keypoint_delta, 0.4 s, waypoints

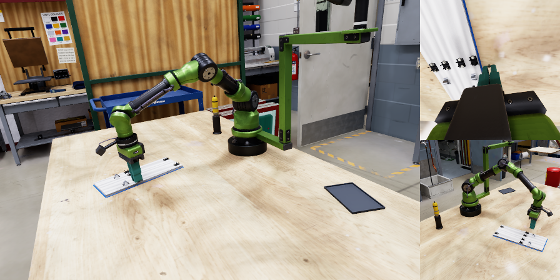R -287 429 890, 5 100 5, 64 0 -77, 6. Camera 473, -3 33 94, 100 8 0

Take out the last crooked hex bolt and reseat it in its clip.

R483503520505499495497499504
